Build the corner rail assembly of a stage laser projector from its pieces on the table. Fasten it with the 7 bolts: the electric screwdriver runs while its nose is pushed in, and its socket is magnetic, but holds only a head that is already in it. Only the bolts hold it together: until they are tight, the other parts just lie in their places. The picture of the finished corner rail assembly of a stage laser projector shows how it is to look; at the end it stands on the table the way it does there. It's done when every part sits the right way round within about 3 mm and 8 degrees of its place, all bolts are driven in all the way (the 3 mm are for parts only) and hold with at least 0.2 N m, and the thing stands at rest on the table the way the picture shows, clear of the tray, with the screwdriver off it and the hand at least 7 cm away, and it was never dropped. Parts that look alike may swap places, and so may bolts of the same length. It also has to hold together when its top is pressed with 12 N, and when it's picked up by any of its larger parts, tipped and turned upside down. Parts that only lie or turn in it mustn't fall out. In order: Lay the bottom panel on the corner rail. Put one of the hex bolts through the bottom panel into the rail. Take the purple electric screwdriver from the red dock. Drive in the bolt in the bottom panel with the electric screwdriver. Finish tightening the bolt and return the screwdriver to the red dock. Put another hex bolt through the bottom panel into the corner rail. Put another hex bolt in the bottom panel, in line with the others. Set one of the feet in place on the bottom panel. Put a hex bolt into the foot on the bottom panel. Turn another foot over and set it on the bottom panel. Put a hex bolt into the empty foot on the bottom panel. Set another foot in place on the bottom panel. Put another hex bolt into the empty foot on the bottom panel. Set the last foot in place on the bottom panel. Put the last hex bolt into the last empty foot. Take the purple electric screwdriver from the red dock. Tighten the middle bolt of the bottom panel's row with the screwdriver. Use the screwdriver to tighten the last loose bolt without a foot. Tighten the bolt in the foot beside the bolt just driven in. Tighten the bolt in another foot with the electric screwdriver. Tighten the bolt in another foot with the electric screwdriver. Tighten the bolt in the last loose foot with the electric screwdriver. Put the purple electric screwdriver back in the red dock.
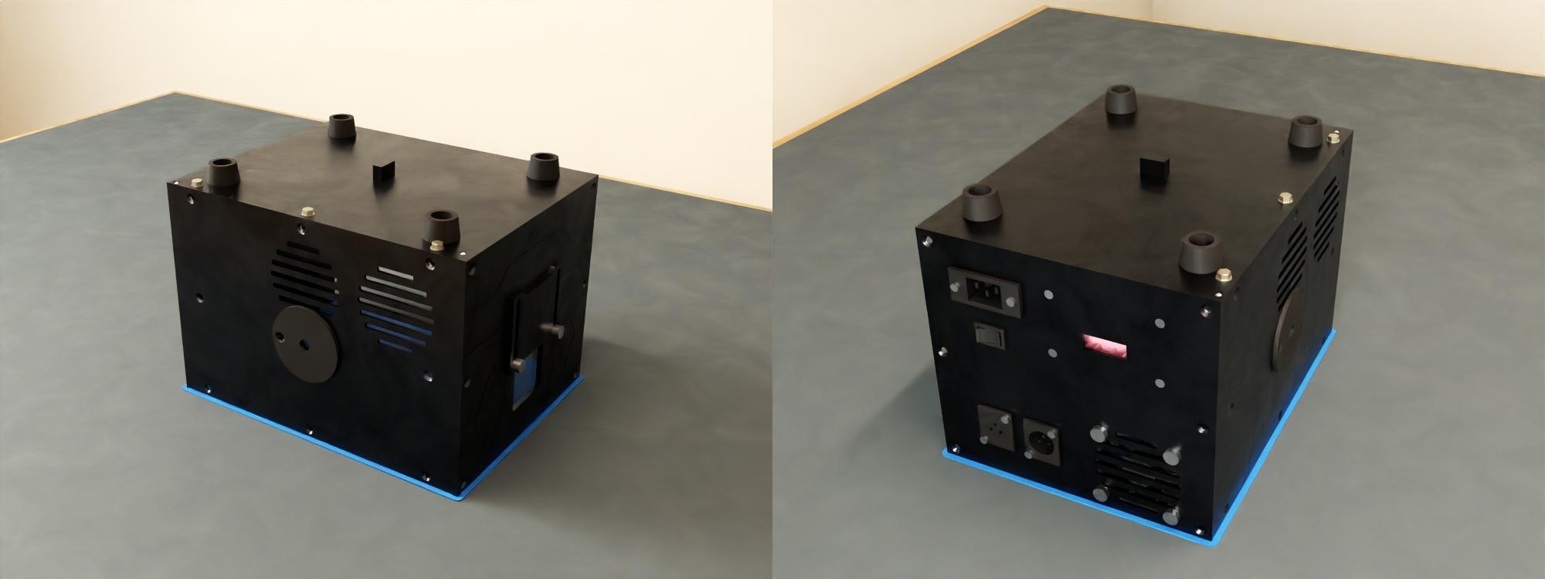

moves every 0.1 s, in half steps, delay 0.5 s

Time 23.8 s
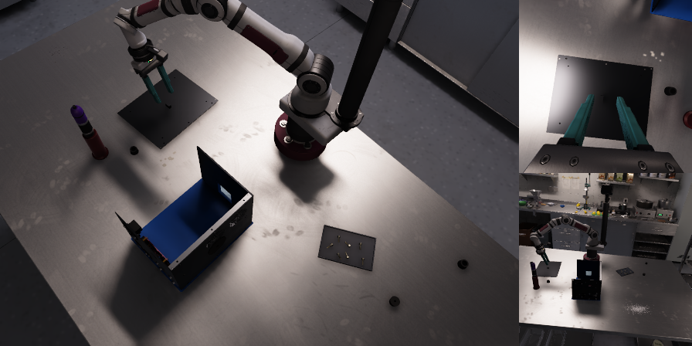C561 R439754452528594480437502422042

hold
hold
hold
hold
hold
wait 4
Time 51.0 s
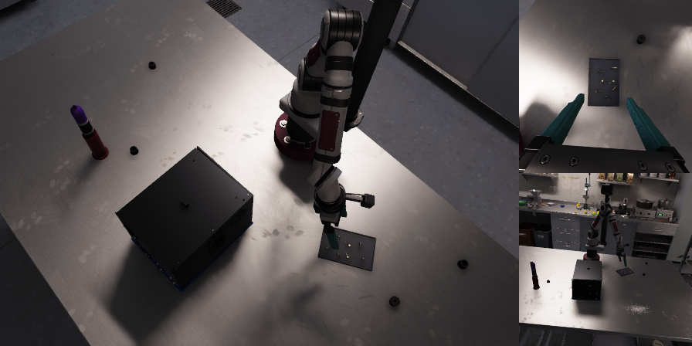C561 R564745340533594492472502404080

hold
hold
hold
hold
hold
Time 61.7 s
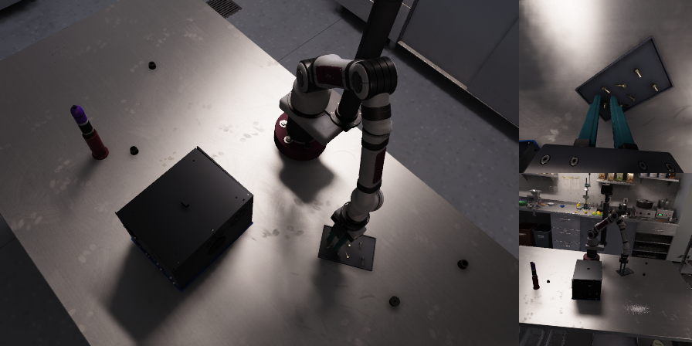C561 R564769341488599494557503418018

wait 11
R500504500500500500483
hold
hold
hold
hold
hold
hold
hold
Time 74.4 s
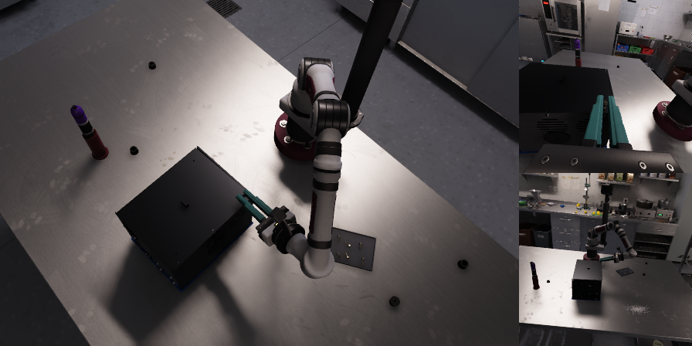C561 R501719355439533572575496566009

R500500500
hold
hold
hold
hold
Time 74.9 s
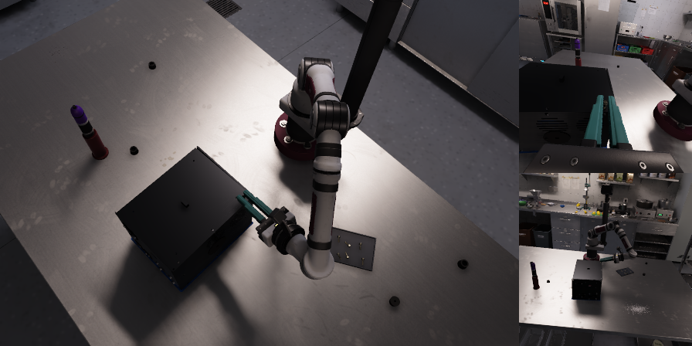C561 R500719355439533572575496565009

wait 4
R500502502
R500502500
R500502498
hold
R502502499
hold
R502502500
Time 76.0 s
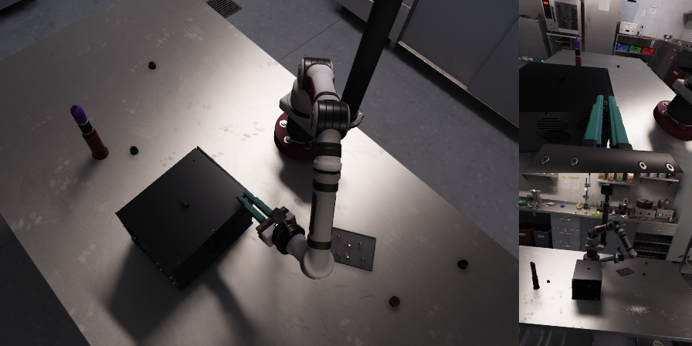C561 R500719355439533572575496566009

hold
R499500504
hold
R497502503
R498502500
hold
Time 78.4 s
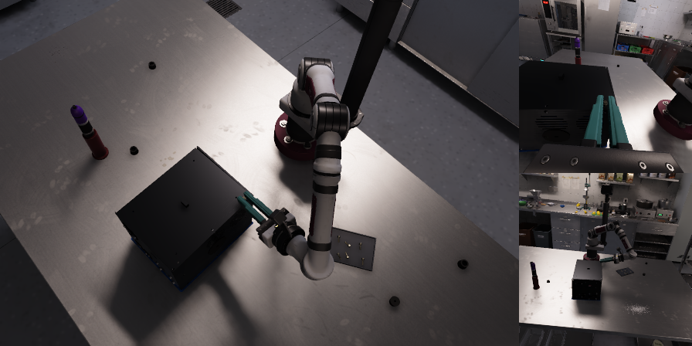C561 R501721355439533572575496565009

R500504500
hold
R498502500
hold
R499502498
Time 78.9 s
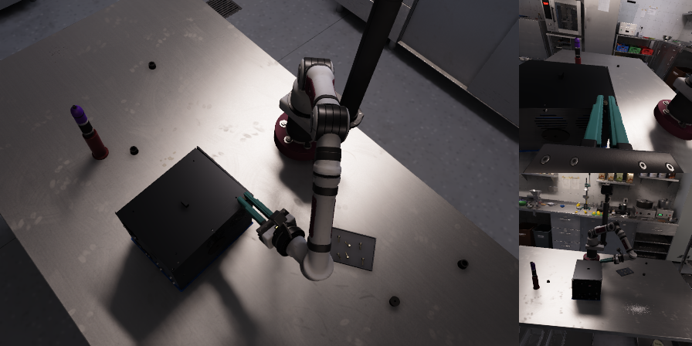C561 R501721355439532572575496566009

hold
hold
R499504498
R500504498
hold
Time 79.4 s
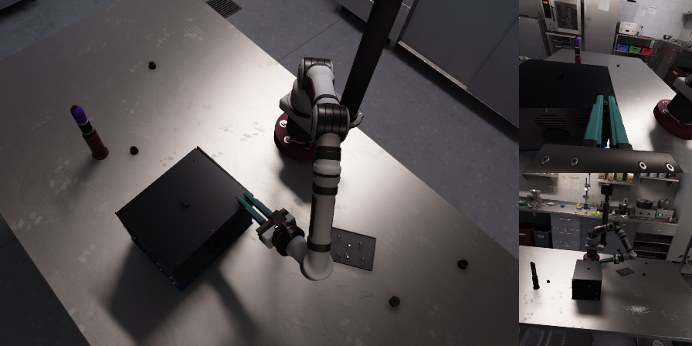C561 R501721355439533572576495565009

hold
R498504500
hold
hold
hold
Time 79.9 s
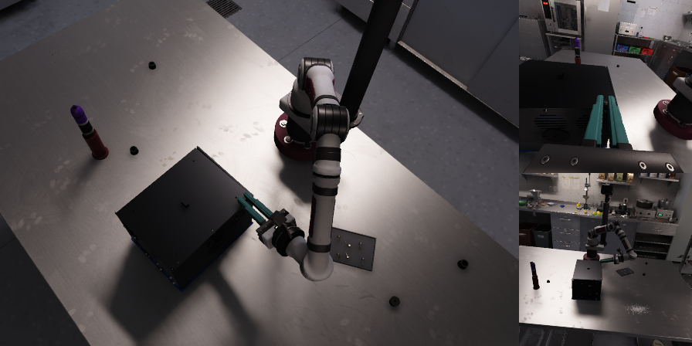C561 R501722355439532572576496565009

hold
hold
R498504500498498500515
R498504500498498500511
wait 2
R500496498500500500500
R504482493
R507470487
R511468486
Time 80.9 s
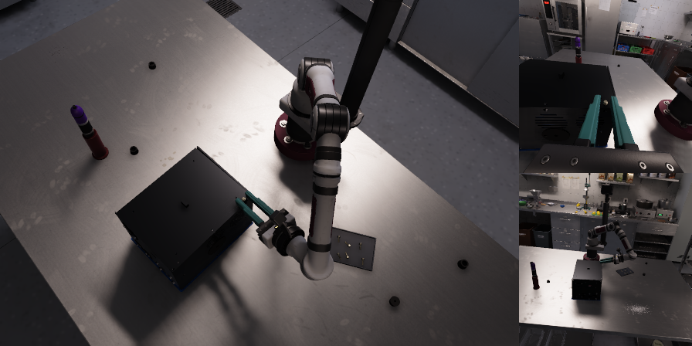C561 R500722355439533572575496566020

R511474488
R508486494
hold
hold
R500500500
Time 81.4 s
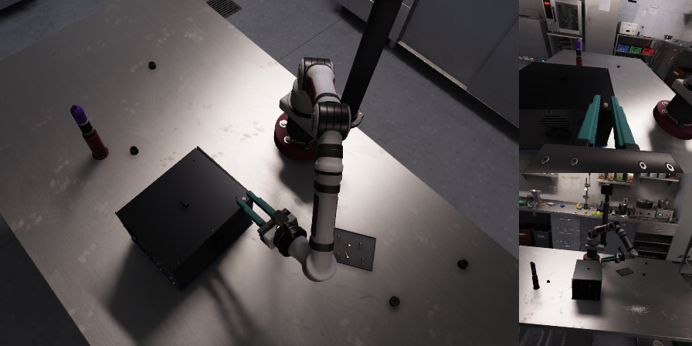C561 R502717353439533572575496566020

hold
hold
hold
hold
hold
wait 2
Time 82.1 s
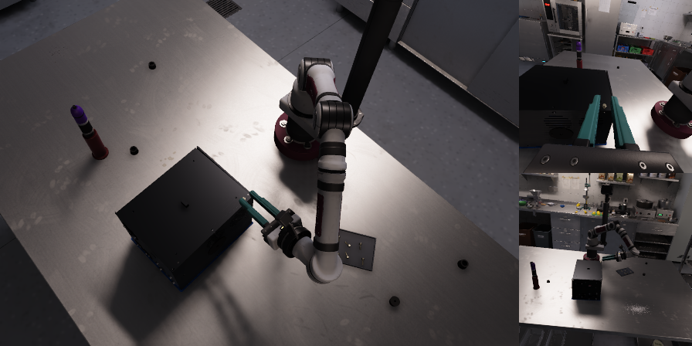C561 R503715352439533572575496566020

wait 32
R498496500500500500540
R489486502498500500540
R472478506497498497540
R441478515495496497527
R414482523493494496500
R405490527491492496500
R405496527491492496500
R407504529493494496500
R406508531492494498500
R407514536494494499500
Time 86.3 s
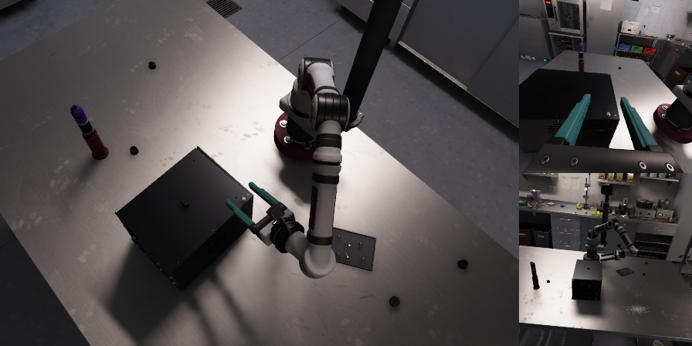C561 R494711354438536570574496567062

R406516540494494499500
R408516542
R410514542496496499500
R409512544
R409514546496496499500
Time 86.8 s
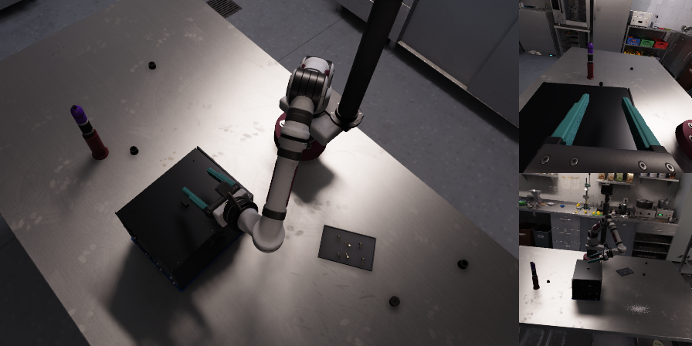C561 R469712362436543564570498571062

R409518546
R410520549
R411520553
R414520558
R418520559
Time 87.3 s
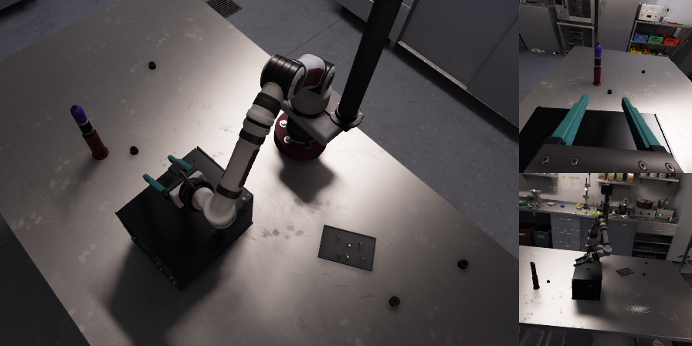C561 R448715372436546562569499572062

R420522559
R420524559
R422528562
R428532561
R438534555
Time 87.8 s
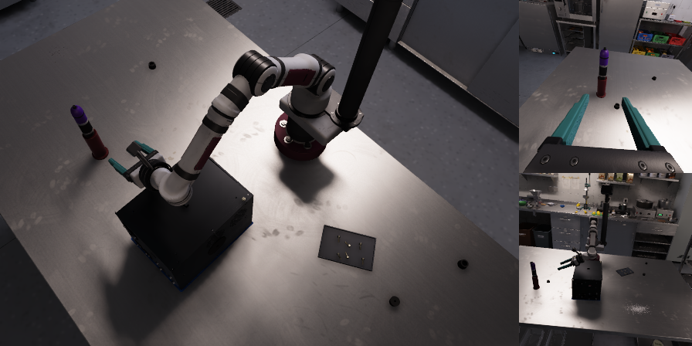C561 R423721387436547561568499573062

R456532539
R474526525
R489514510
hold
R500500500
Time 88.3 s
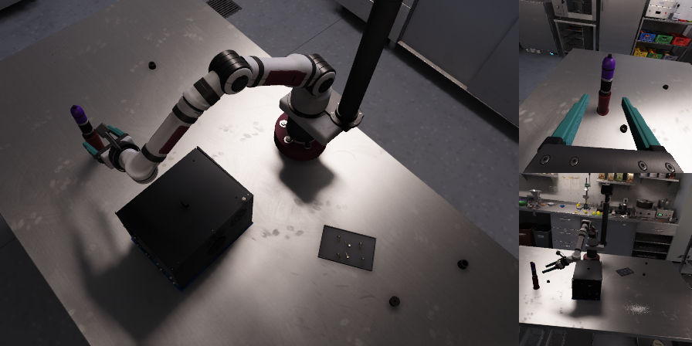C561 R403728402436547561568499573062

hold
hold
hold
hold
hold
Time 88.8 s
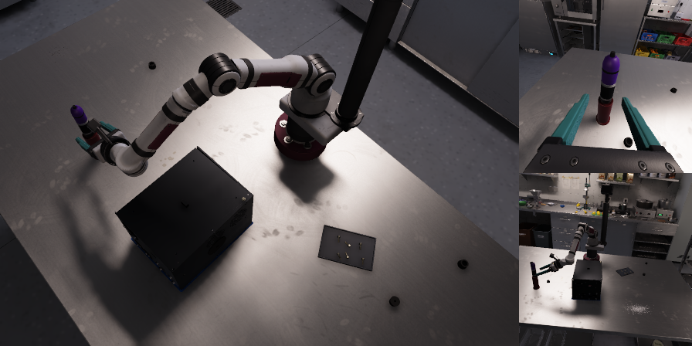C561 R398732406435547560568500573062

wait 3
R497502503
R489508514
R482512524
R474510531
R472504530
R476502525
R481500520
hold
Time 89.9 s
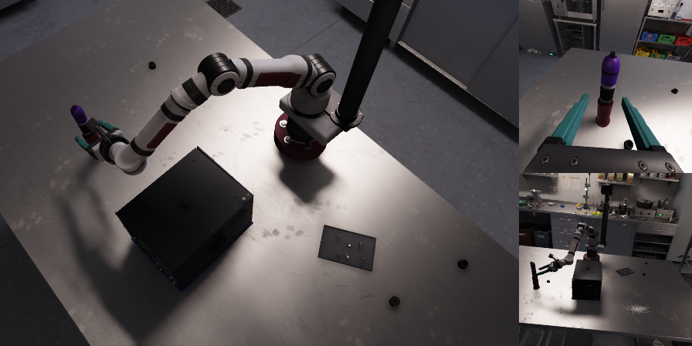C561 R396733408435547560568500573062

hold
R498500500
hold
R500500500
hold
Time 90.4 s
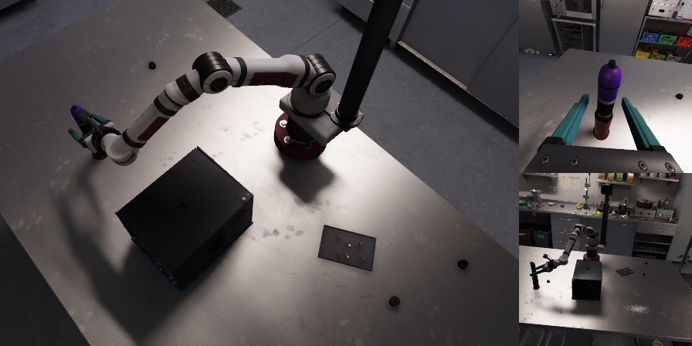C561 R390734415435547560568500573062

R500500500500500500460
R500500500500500500460
R500500500500500500460
R500500500500500500460
R500500500500500500460
R500500500500500500470
hold
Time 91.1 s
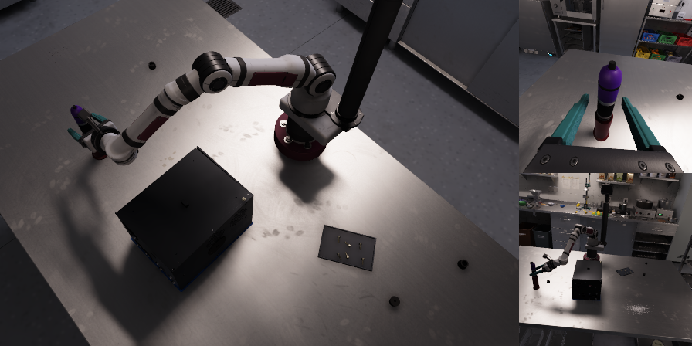C561 R390734415435547560568500573062

hold
hold
hold
hold
hold
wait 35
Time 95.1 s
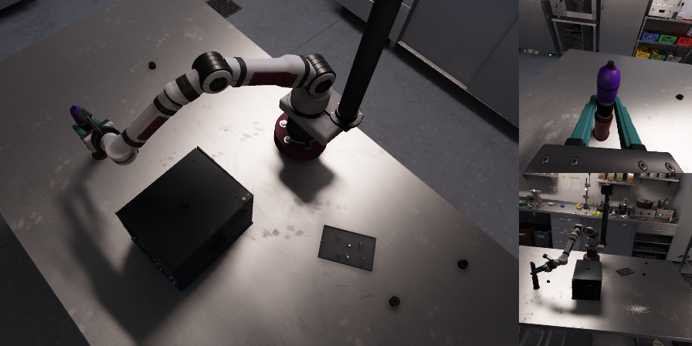C561 R390734415435547560568500573031

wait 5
R500490500
R500474500
R500448500
R499426498
R498412500
R498408501
R505414495
R521424480500498502500
R539438464
R558452448500498500500
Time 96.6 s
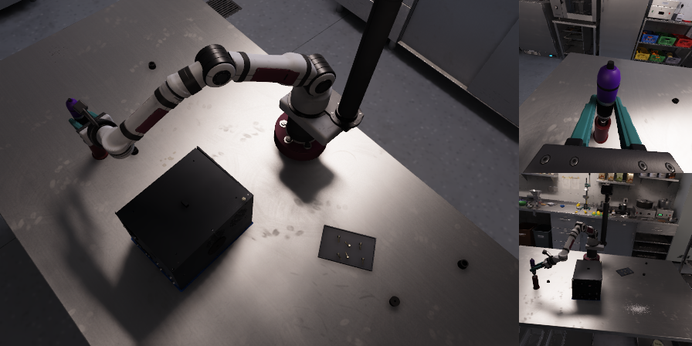C561 R390723415435547560568500573031

R570464440
R576472438500498500500
R578474438500498500500
R580472439500498498500
R582472439500498498500
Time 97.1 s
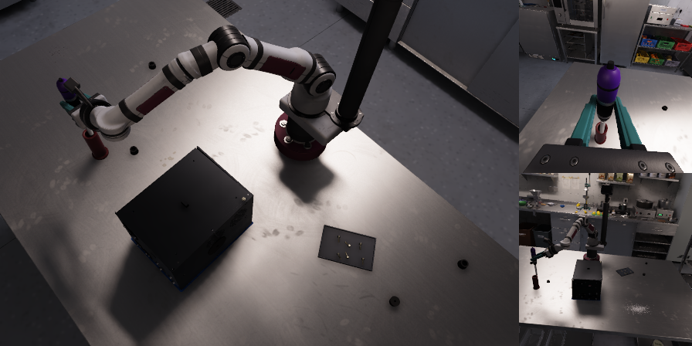C561 R396703410434547559567500574031

R582476441
R583478444500498500500
R587480446
R588482449500498500500
R587480453500498500500
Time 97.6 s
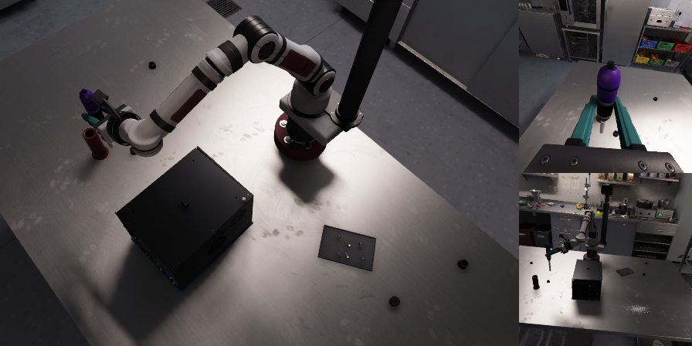C561 R416695394433547557565500576031

R589480453500496500500
R591482454500496498500
R592482458502496499500
R593480464
R594482467500496500500
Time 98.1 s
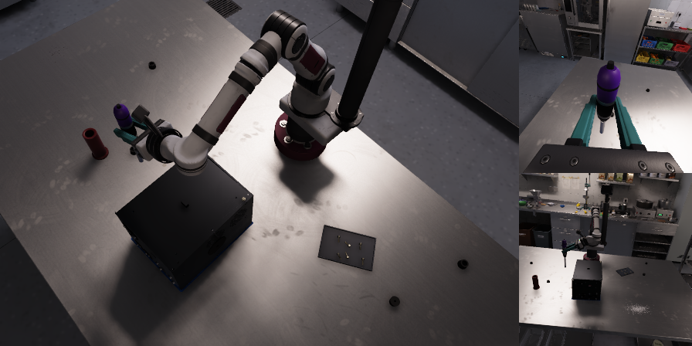C561 R439690380431547555562501578031

R599486464500496500500
R599488462500496500500
R597490463500496500500
R592494468500496500500
R587498469500496500500
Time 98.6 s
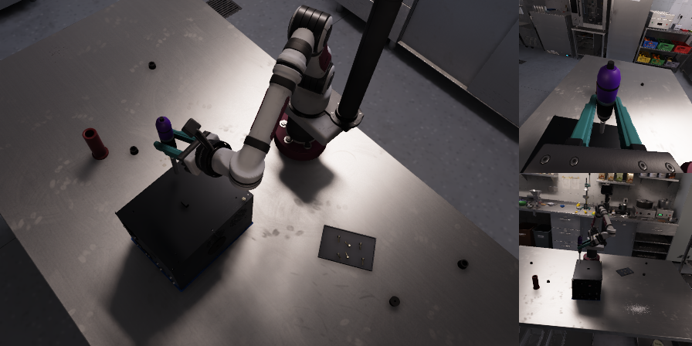C561 R463684370429546553559500580031

R572506474
R545516482502498500500
R523516491
R509508496
hold
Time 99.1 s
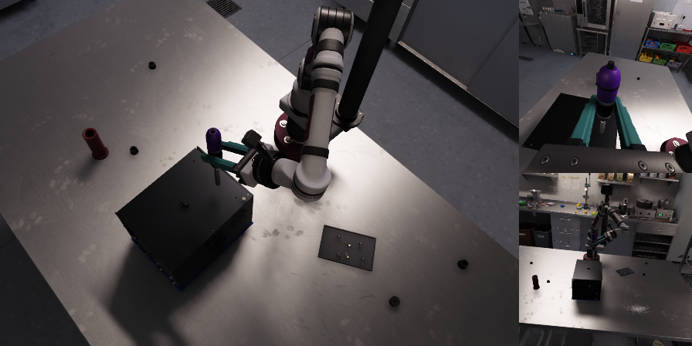C561 R485682362426547549556501583031

R500500498
hold
hold
hold
hold
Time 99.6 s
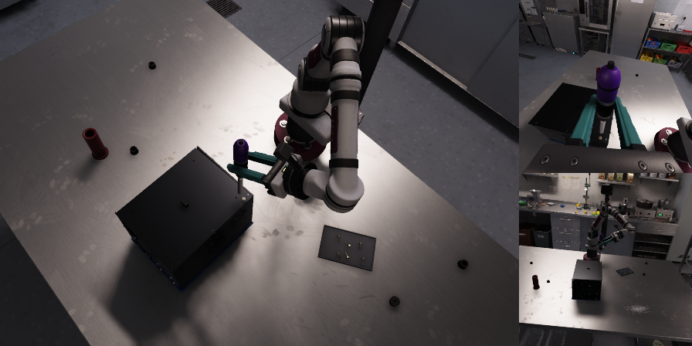C561 R496684358425546548554500584031

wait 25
R500500500
R504506499
R509512496
R510514492
R508512492
R505510495
R500508498
R500506498
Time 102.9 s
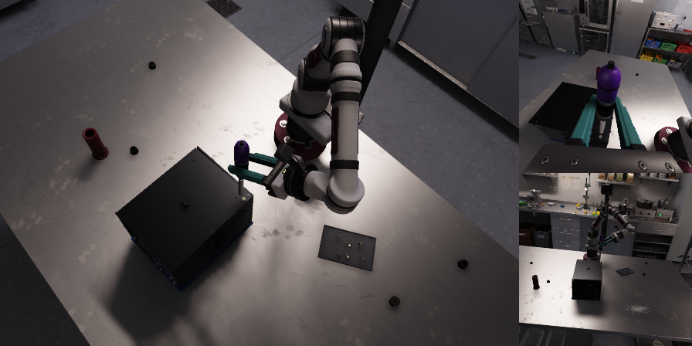C561 R497686358425546548554500584030

R500504498
R500504498
R500506500
R500508500
R500508502
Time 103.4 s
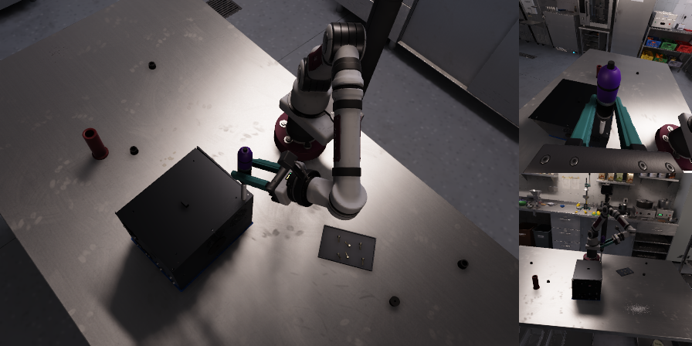C561 R498688356425546548554500584030

R498508501
hold
R498502501
R498500500498500500500
R498500500
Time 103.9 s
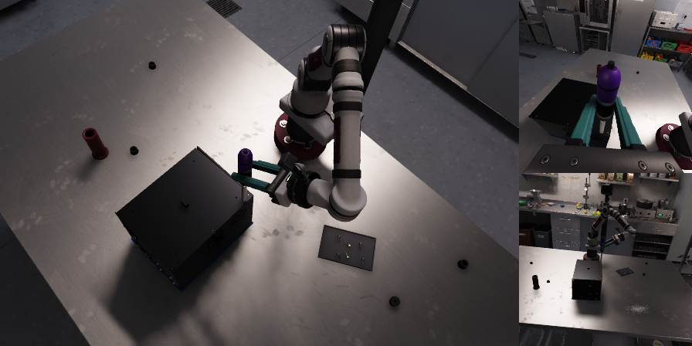C561 R498689356425546548554501584030

hold
hold
hold
hold
hold
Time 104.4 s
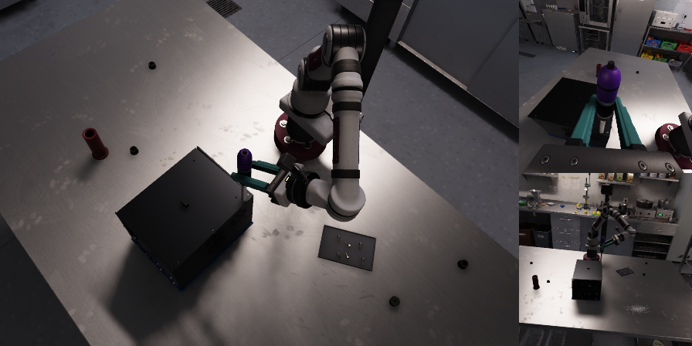C561 R498690356426547548554500584030

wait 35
R500502502
R500504502
R498508501
hold
hold
hold
hold
R500504502
R500504500
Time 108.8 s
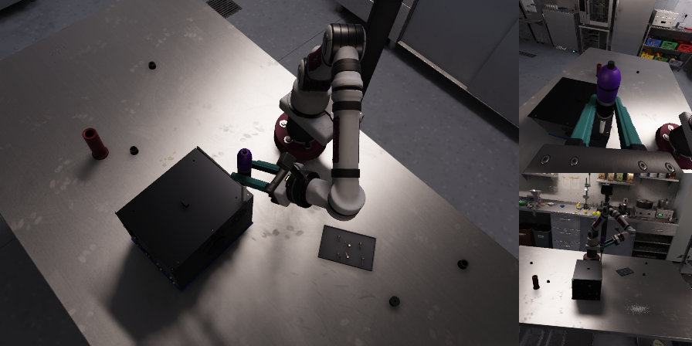C561 R498690356426547548554500584030

hold
R500504500
hold
R500506502
hold
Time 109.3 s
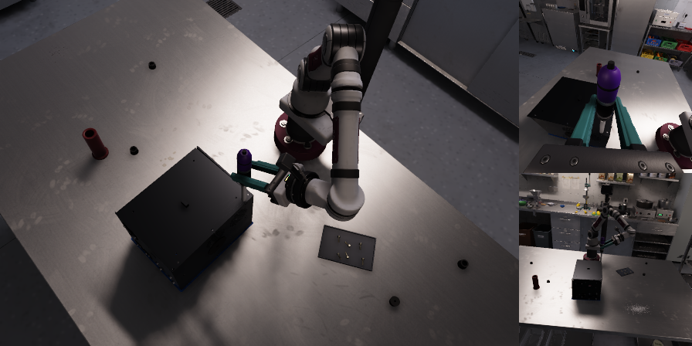C561 R498690356426547548554500584030

hold
hold
hold
R500504502
hold
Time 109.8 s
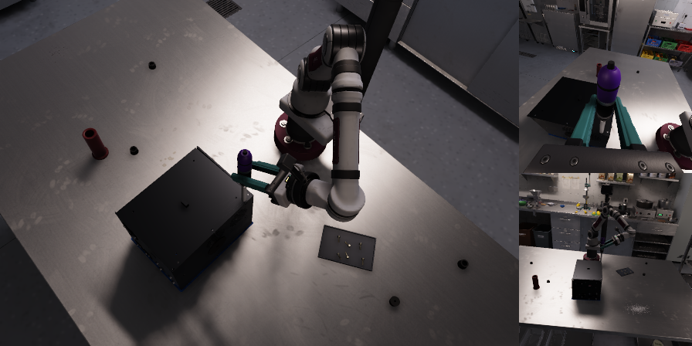C561 R498691356425547548554500584030

R500500502
R500496502
R500494500
hold
hold
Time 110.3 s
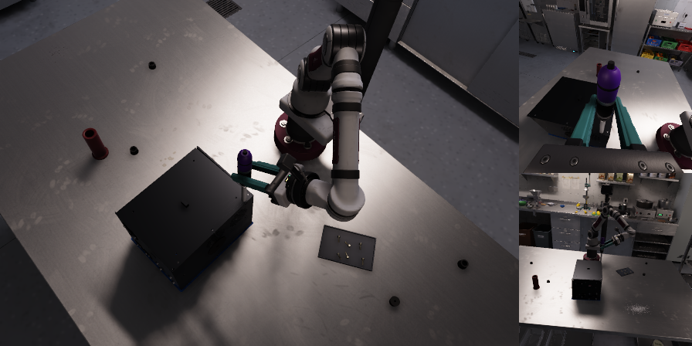C561 R498691356425547547554501584030

hold
hold
hold
hold
hold
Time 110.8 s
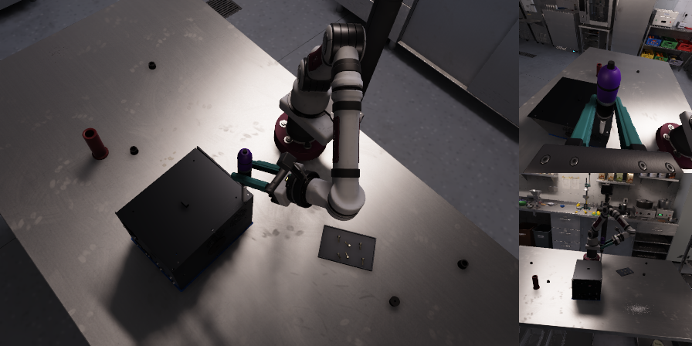C561 R498690356426547548554500584030

hold
hold
hold
hold
hold
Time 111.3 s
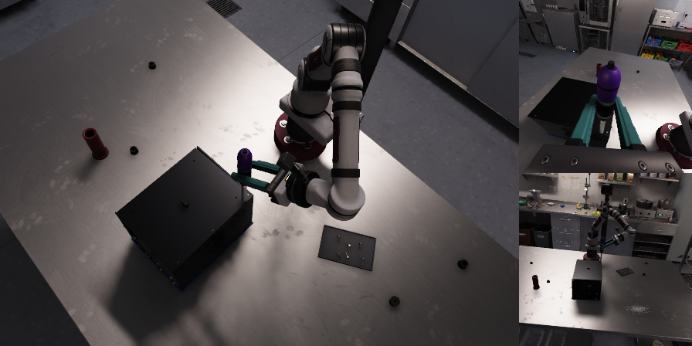C561 R498690356426547548554500584030

hold
hold
hold
hold
hold
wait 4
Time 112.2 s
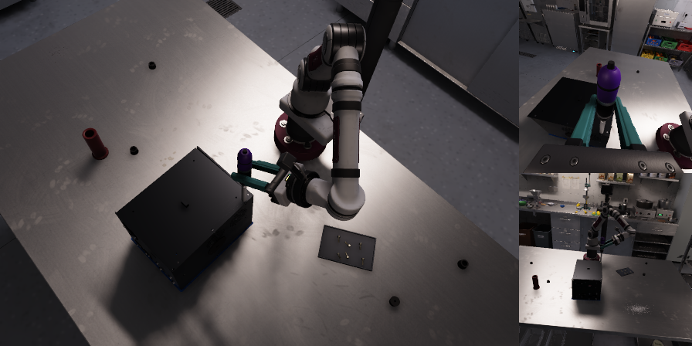C561 R498690356426547548554500584030

hold
hold
hold
hold
hold
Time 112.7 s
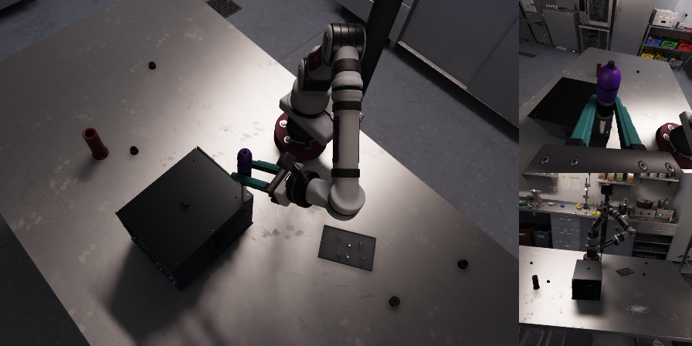C561 R498690356426547548554500584030

hold
hold
hold
hold
hold
hold
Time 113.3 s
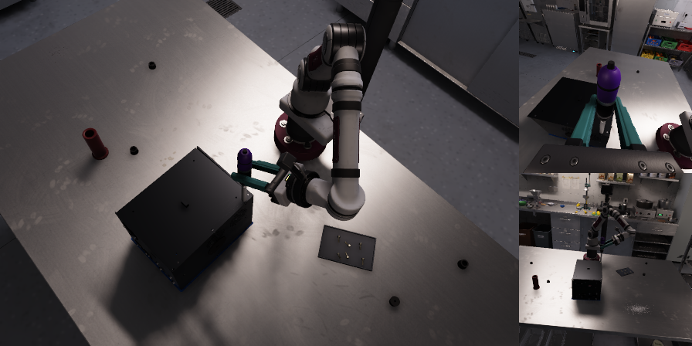C561 R498690356426547548554500584030

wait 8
R500500500
R500502500
hold
hold
hold
hold
hold
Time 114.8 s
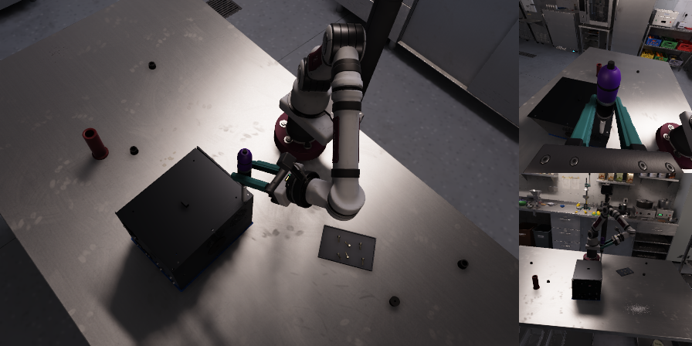C561 R498690356426547548554500584030

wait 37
R500502500
R500504500
R500506500
R500508500
R498508500
hold
R498502500
R500498502
R500496502
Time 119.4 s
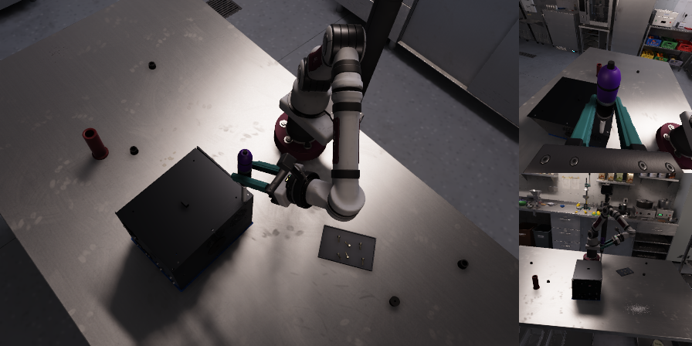C561 R498691356425547548554500584030

hold
hold
R498502500
hold
hold
